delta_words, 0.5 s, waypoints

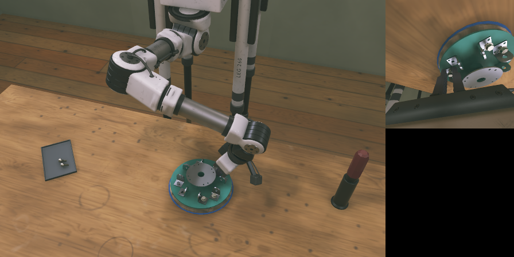R 76 827 669, -31 90 29, -69 -1 -72, 14. Base. Camera 869, -1 70 71, 100 1 0

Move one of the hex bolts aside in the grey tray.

R up 1 tipaway 0 open 15 B500500500
